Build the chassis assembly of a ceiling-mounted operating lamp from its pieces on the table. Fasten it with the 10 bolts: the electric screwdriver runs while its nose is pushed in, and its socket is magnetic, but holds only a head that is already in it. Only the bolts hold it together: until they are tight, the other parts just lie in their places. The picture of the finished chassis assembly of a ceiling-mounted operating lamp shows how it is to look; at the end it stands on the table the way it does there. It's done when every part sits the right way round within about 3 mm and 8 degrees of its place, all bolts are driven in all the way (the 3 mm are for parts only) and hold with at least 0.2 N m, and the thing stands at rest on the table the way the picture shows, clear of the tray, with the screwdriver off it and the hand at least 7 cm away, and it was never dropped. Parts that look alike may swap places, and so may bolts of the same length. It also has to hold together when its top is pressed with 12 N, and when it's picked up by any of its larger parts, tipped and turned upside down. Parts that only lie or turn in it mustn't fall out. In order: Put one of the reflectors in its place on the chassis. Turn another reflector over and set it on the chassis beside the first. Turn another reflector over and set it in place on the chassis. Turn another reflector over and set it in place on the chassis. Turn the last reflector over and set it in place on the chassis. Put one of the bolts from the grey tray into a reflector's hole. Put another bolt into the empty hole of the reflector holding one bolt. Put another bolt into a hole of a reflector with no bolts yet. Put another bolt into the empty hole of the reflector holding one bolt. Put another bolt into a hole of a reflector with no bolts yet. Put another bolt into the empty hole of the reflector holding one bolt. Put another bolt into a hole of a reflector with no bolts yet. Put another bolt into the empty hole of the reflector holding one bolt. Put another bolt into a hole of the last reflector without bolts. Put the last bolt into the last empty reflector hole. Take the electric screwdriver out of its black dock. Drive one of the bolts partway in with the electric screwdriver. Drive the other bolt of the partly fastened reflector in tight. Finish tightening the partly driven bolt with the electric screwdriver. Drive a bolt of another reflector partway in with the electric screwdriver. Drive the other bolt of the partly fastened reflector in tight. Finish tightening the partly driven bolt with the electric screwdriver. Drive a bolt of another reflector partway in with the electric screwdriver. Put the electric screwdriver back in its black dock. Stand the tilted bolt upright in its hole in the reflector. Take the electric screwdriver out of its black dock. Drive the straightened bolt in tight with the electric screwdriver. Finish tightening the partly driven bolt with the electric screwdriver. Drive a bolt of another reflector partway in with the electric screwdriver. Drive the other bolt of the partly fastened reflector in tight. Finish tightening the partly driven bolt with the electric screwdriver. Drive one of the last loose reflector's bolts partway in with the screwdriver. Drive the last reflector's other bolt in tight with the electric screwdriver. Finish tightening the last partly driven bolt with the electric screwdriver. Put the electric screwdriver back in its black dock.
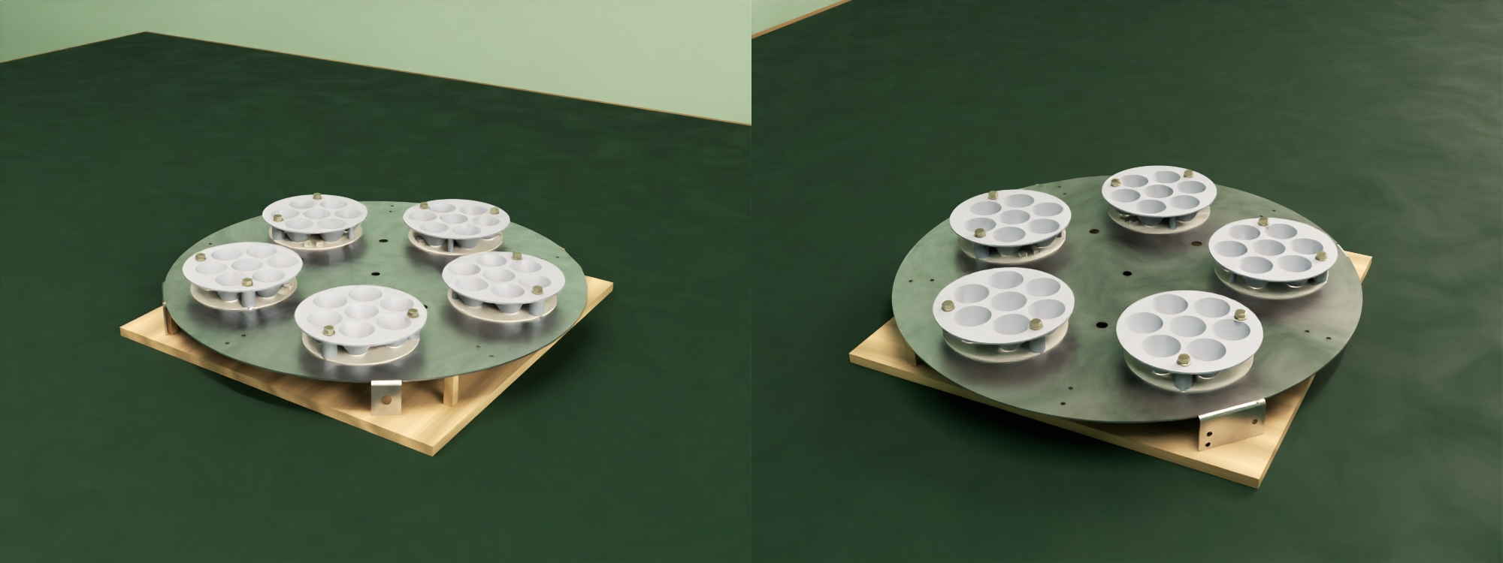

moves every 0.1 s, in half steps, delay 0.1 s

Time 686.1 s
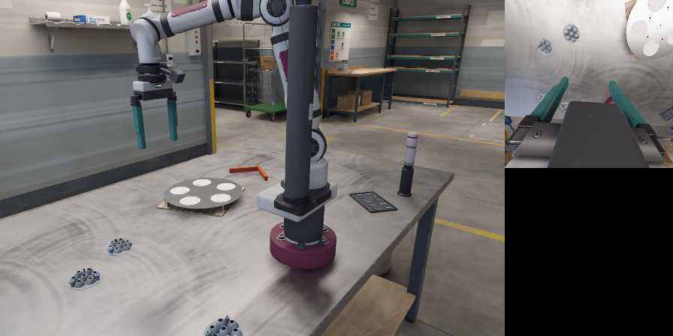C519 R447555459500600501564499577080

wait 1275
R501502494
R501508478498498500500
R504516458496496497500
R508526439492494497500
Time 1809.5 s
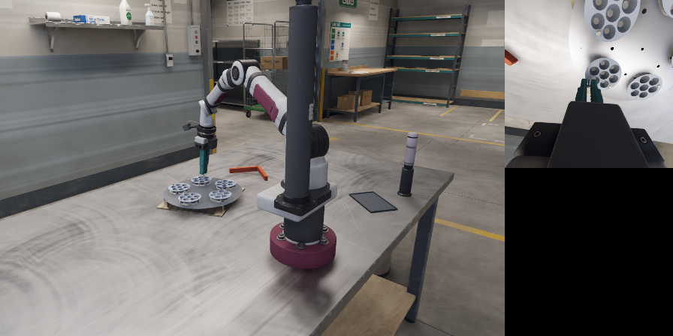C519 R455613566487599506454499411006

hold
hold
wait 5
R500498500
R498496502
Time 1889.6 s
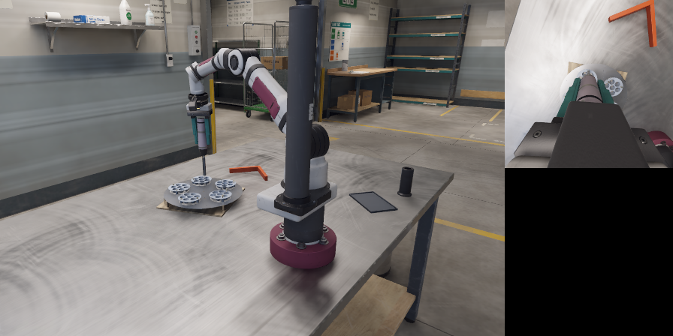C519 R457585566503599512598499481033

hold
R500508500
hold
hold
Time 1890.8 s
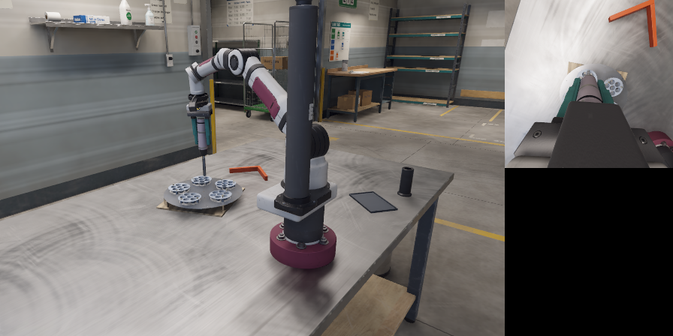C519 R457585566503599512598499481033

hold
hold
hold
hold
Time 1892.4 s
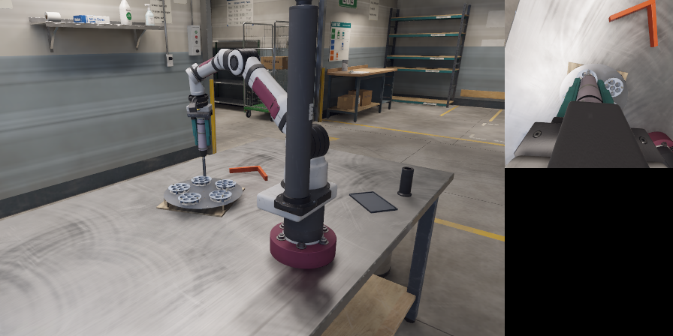C519 R457586566503599512598499481033

hold
hold
hold
hold
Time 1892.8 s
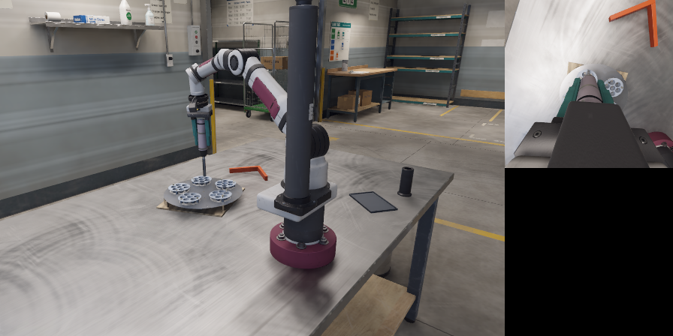C519 R457586566503599512598499481033

R500508500
hold
hold
hold
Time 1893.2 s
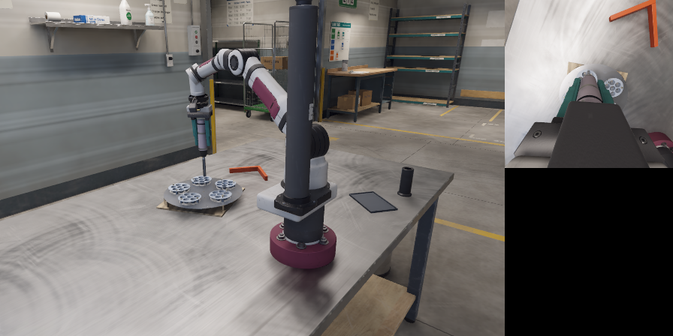C519 R457586566503599512598499481033

hold
hold
hold
hold
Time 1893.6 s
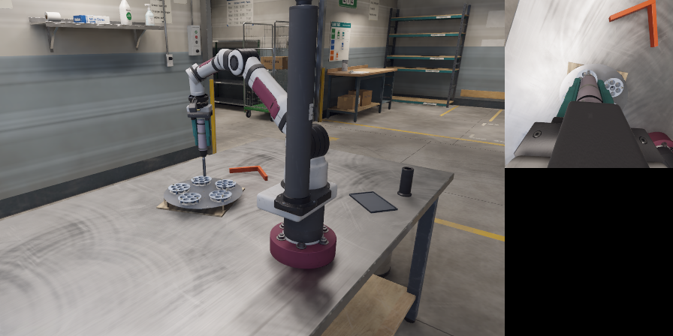C519 R457586566503599512598499481033

hold
hold
hold
hold
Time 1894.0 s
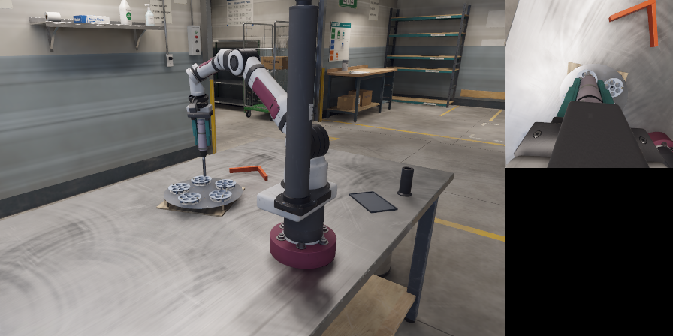C519 R457586566503599512598499481033

hold
hold
hold
hold
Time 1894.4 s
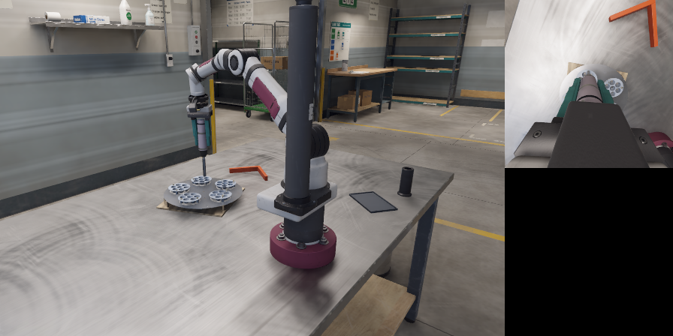C519 R457586566503599512598499481033

hold
hold
hold
hold
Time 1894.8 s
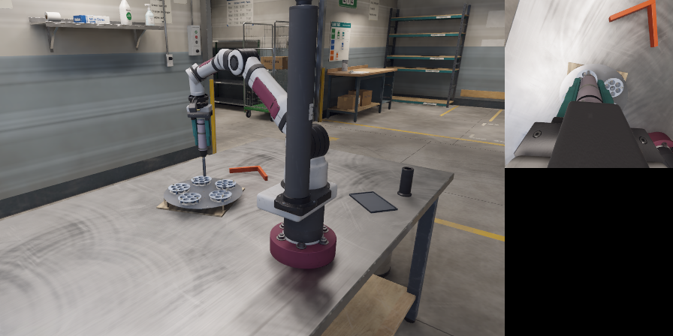C519 R457586566503599512598499481033

hold
hold
hold
hold
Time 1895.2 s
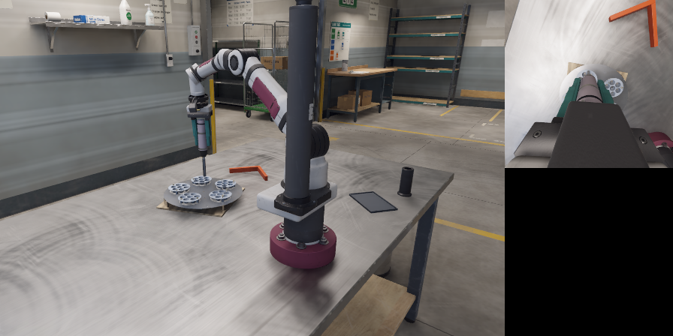C519 R457586566503599512598499481033

hold
hold
hold
hold
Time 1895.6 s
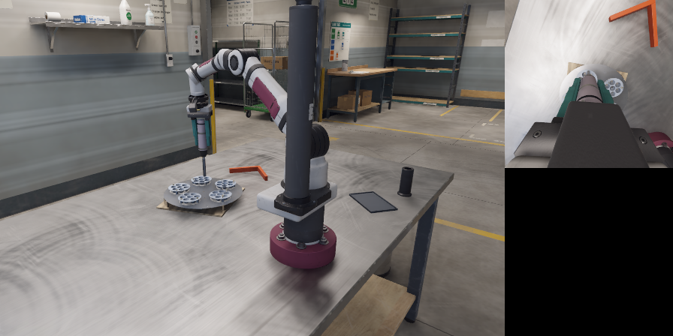C519 R457586566503599512598499481033

hold
hold
hold
hold
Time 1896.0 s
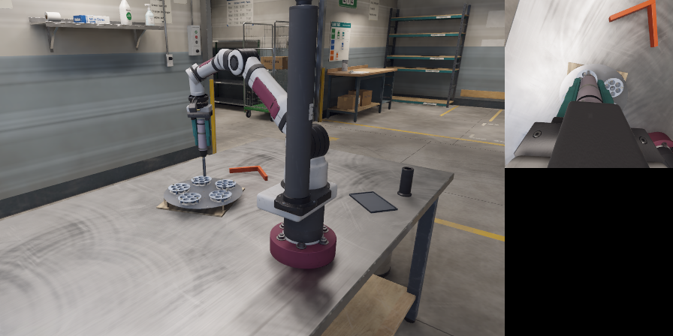C519 R457586566503599512598499481033

hold
hold
hold
hold
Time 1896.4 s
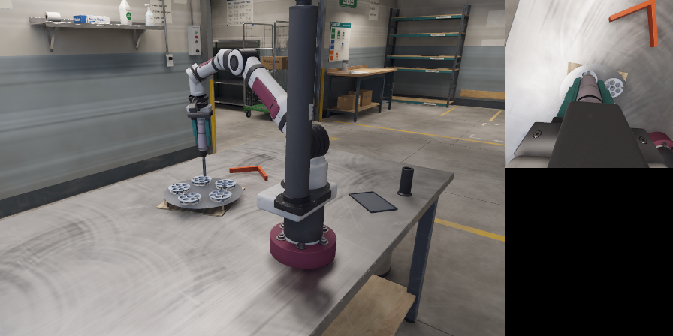C519 R457586566503599512598499481032

hold
hold
hold
hold
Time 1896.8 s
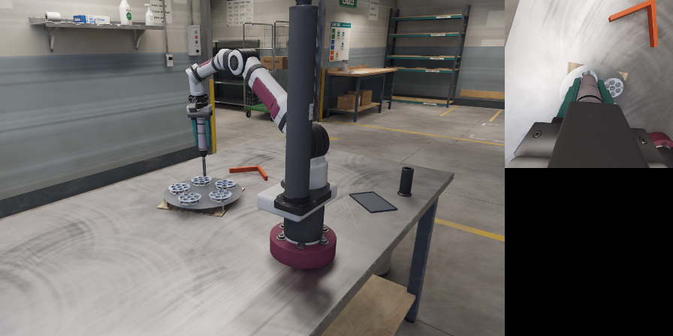C519 R457586566503599512598499481033

hold
hold
hold
hold
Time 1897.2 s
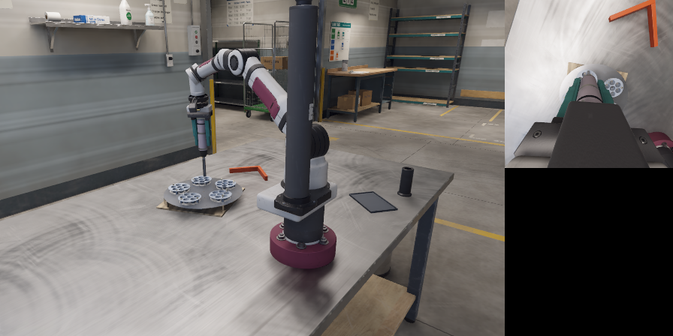C519 R457586566503599512598499481033

hold
hold
hold
hold
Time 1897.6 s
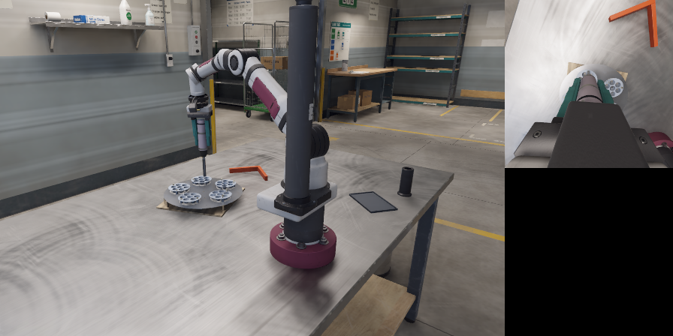C519 R457586566503599512598499481033

hold
hold
hold
hold
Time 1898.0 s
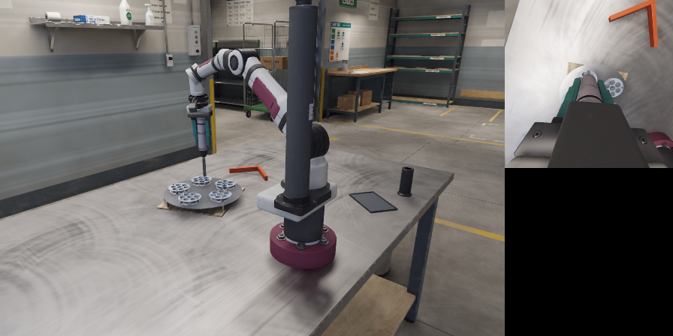C519 R457586566503599512598499481033

hold
hold
hold
hold
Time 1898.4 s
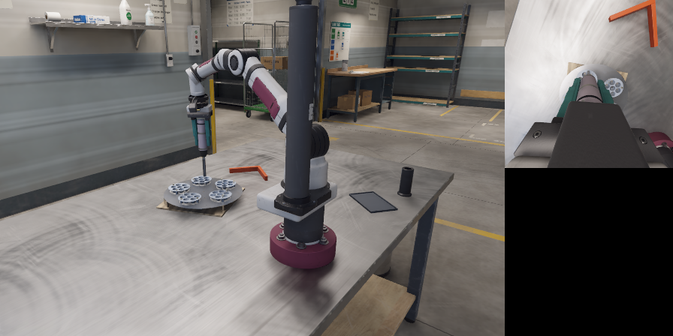C519 R457586566503599512598499481033

hold
hold
hold
hold
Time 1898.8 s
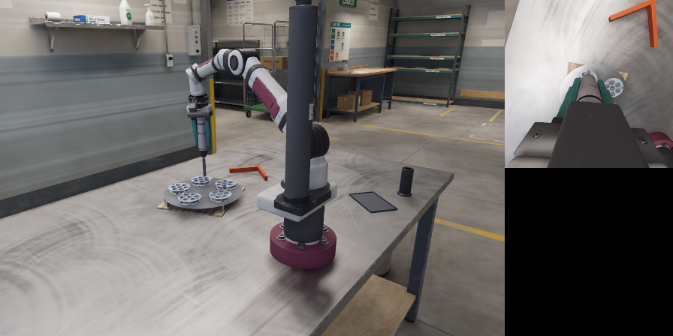C519 R457586566503599512598499481033

hold
hold
hold
hold
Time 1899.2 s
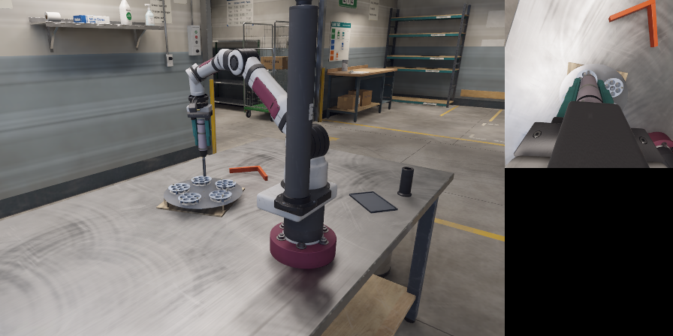C519 R457586566503599512598499481033

hold
hold
hold
hold
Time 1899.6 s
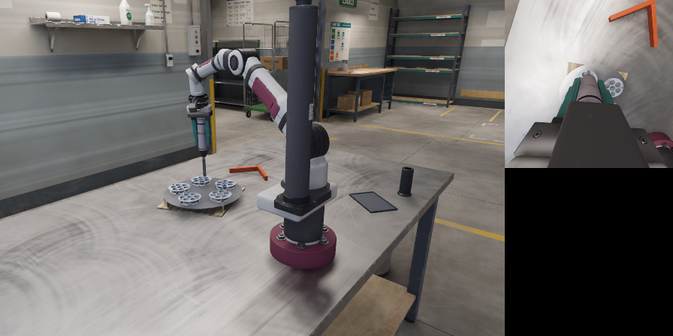C519 R457586566503599512598499481033

hold
hold
hold
hold
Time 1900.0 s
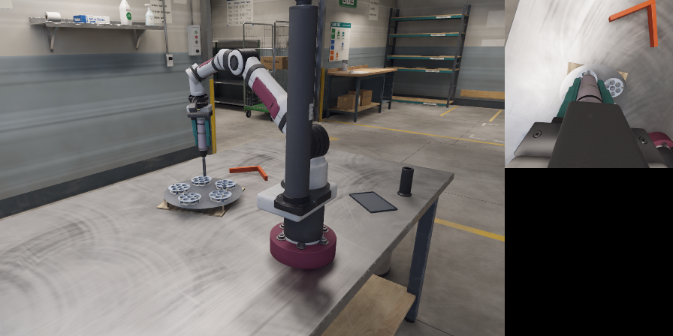C519 R457586566503599512598499481033

hold
hold
hold
hold
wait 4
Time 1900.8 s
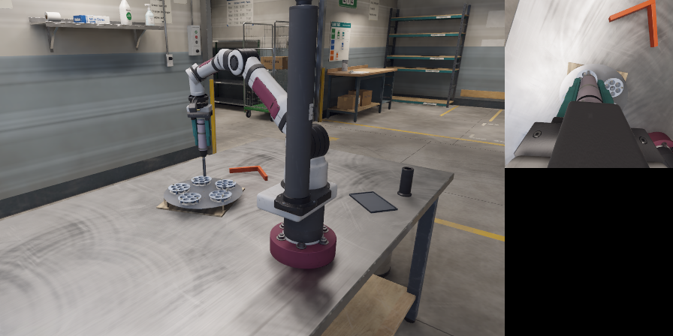C519 R457586566503599512598499481033

hold
hold
hold
hold
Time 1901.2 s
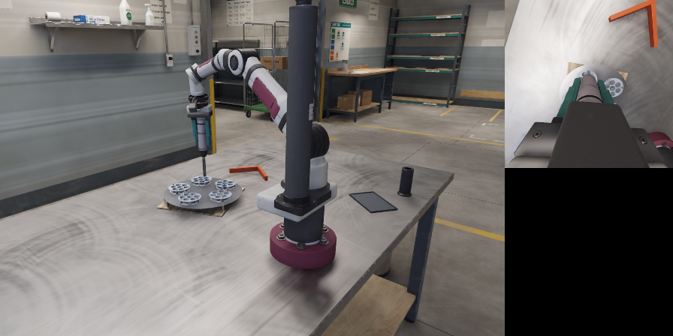C519 R457586566503599512598499481033

hold
hold
hold
hold
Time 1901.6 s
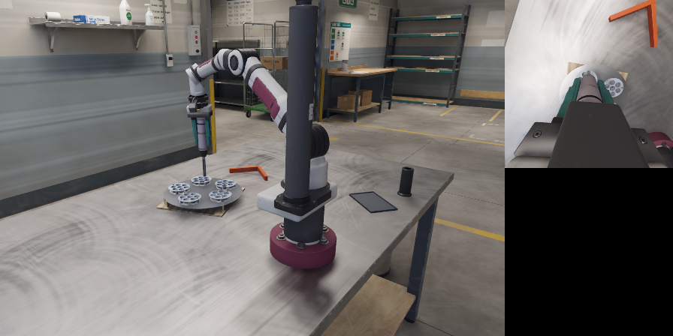C519 R457586566503599512598499481033

hold
hold
hold
hold
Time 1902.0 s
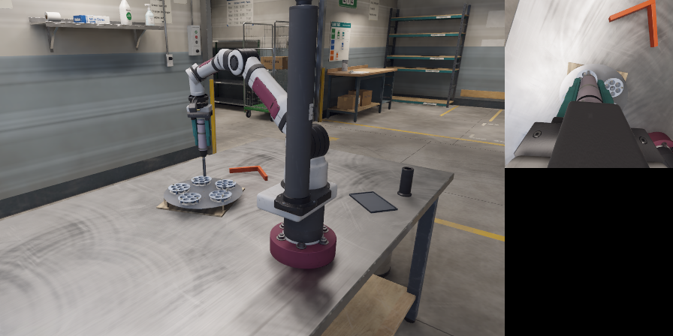C519 R457586566503599512598499481033

hold
hold
hold
hold
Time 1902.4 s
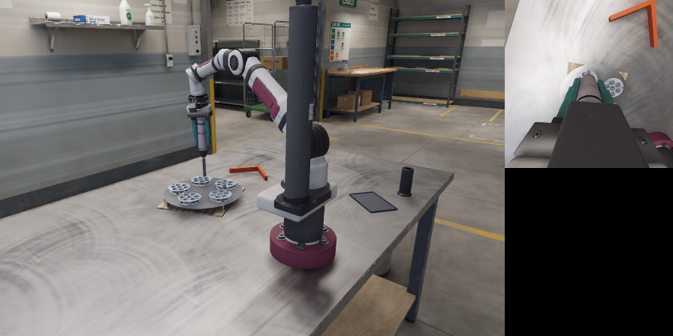C519 R457586566503599512598499481033

hold
hold
hold
hold
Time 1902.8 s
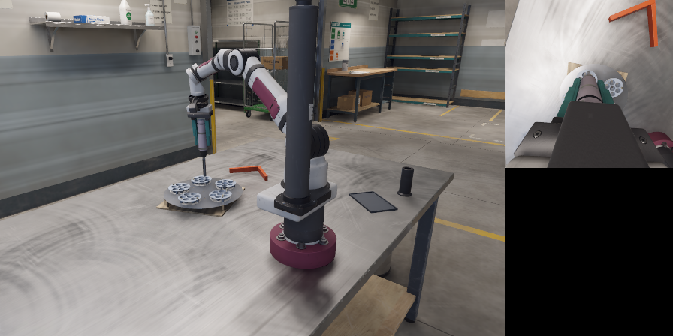C519 R457586566503599512598499481033

hold
R495502495503500496500
R489498492505500495500
R487500490505500491500
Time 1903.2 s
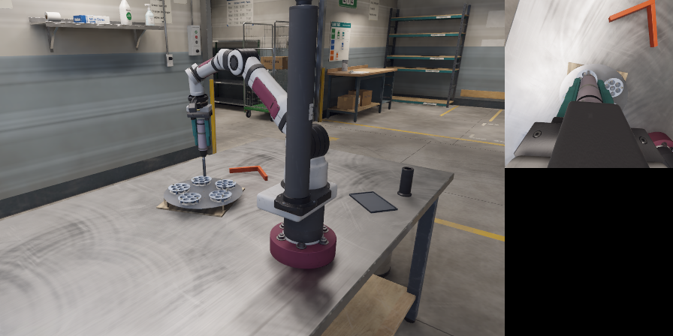C519 R457586566505599513598498481033

R485504490506500489500
R484506488508500489500
R484506488508500489500
R484506488508500489500
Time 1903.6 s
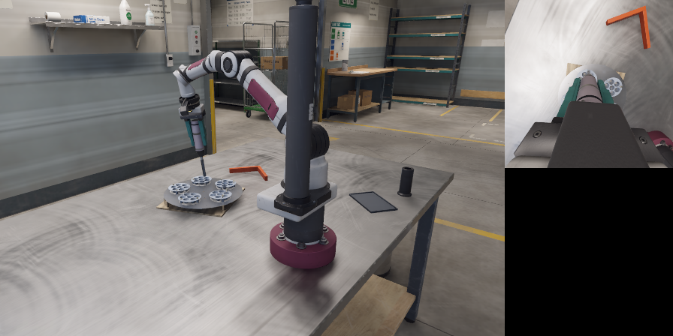C519 R454585564514597520598490481033

R484506488507500491500
R484508488505500491500
R483508490506500489500
R485508490506500489500
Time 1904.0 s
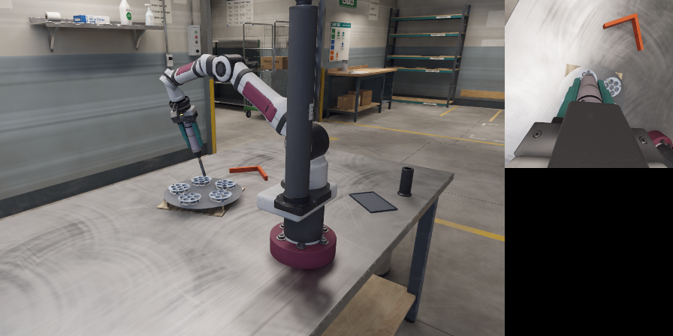C519 R451586561524593527596482479033

R485508490507500491500
R489508490505500493500
R493506495503500496500
R496502497500500498500
